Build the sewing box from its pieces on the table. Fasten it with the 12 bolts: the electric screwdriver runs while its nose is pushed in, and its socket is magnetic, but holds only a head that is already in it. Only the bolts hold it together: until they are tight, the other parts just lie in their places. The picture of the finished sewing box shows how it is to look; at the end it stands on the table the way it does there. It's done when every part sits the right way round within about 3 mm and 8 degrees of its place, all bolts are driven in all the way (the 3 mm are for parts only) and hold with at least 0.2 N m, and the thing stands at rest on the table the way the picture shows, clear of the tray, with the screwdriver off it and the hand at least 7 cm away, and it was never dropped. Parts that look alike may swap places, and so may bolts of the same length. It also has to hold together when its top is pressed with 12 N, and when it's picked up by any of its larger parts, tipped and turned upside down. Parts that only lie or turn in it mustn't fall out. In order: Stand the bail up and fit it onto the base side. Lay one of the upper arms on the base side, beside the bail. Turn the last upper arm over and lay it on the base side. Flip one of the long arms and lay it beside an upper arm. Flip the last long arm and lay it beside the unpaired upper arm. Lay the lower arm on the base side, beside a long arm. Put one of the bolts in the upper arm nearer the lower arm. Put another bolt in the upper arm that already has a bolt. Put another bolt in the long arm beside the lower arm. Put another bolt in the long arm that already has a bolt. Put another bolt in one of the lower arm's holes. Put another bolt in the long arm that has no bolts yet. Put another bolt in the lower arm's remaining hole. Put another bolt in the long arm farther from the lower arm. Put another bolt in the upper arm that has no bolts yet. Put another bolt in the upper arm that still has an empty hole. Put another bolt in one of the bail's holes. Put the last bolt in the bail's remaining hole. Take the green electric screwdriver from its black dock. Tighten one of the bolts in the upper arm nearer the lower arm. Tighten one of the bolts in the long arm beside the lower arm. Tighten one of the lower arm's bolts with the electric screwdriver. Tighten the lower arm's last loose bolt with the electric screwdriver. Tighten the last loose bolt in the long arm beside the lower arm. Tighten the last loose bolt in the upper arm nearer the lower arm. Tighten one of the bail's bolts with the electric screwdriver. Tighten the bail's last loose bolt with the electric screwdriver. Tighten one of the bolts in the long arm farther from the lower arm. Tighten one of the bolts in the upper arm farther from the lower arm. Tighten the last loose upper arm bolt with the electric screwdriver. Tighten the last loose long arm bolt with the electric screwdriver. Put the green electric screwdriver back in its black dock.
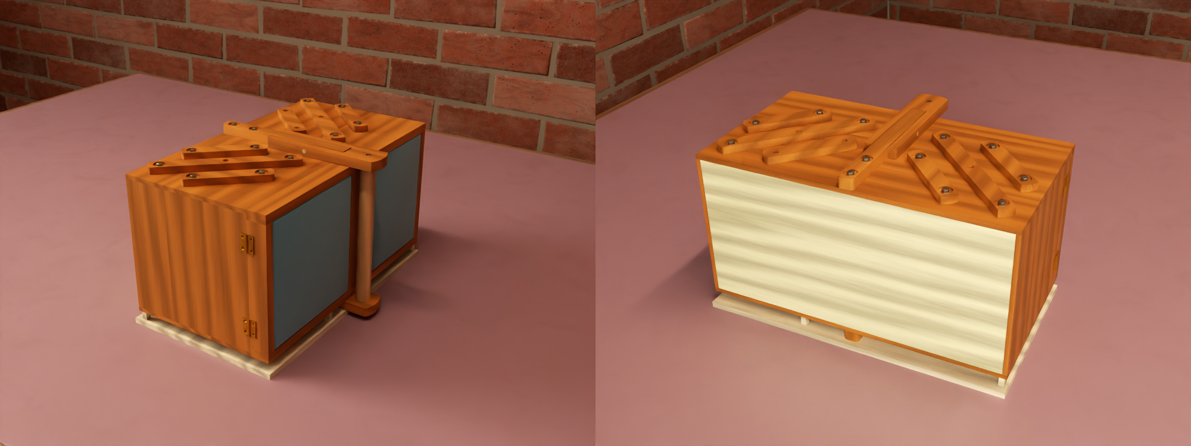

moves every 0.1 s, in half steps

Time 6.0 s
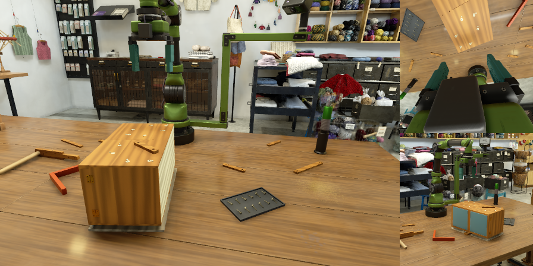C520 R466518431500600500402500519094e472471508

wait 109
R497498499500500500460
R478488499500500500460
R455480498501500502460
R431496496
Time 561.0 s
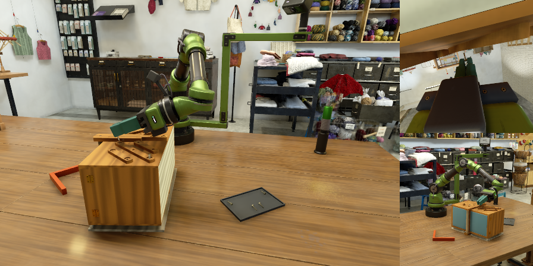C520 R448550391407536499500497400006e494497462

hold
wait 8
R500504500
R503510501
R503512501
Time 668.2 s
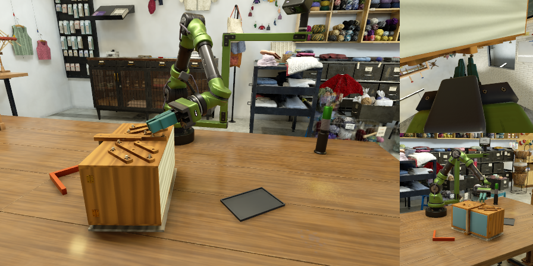C520 R469550401418530452550499414010e494482482

R535468493499494491540
R564476491499490487540
R591496489500486484526
R606510492500484479500
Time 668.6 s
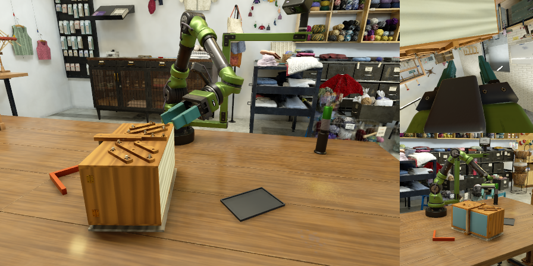C520 R484547399426538445557493418056e494480485

R607518498500484479500
R604524504501486478500
R603528510502486476500
R604526516504488475500
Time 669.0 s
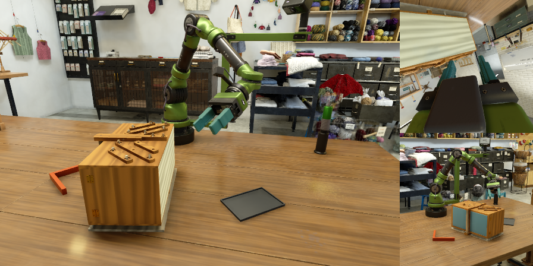C520 R507552400440551438563483424056e498482485

R604526520505488476500
R605528525507488475500
R604528528507490475500
R601526531508492474500
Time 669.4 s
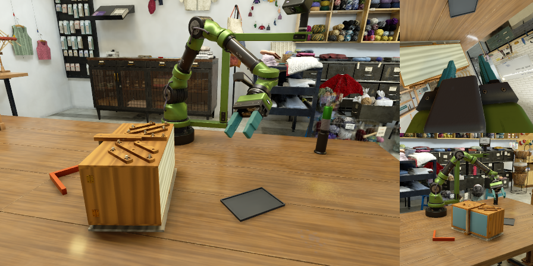C520 R527557405453561437565476428056e502484485

R601526539510492473500
R599522544510492473500
R599520547510492473500
R596516551512494472500e507510489
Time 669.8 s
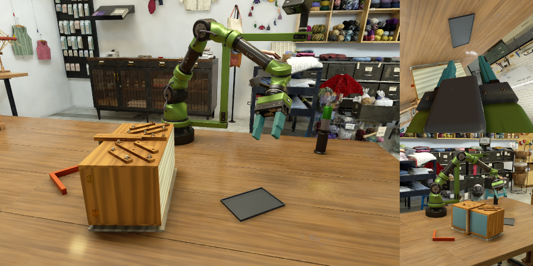C520 R551562415472575440563468430056e506485484

R595514556513496471500
R591512558514496473500
R592510560516496472500
R590506563518498471500
